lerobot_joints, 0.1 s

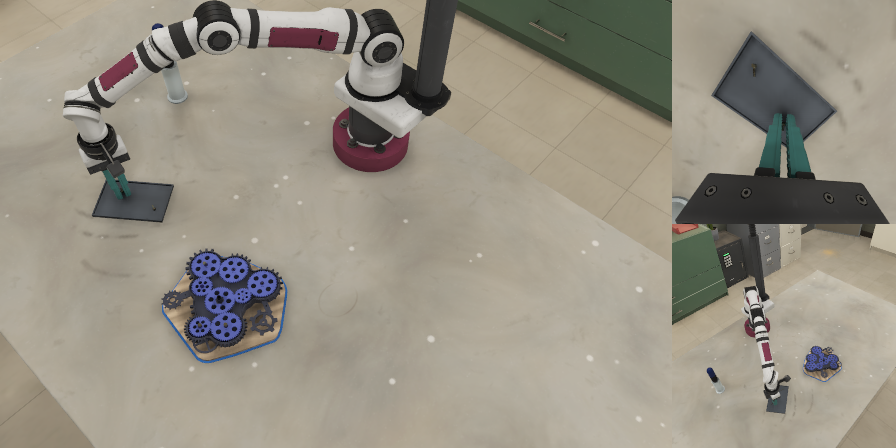R joints 31 68 52 -19 70 57, 468 -283 15, 0 0 -100, 95 -30 0, 6. Camera 731 574 1024, -42 -39 -82, -68 73 0
{"j1.pos": 31.2, "j2.pos": 68.3, "j3.pos": 51.9, "j4.pos": -19.5, "j5.pos": 70.4, "j6.pos": 56.9, "grip.pos": 8}

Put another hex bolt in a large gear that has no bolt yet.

{"j1.pos": 31.1, "j2.pos": 67.3, "j3.pos": 52.4, "j4.pos": -19.6, "j5.pos": 71.0, "j6.pos": 56.8, "grip.pos": 0}
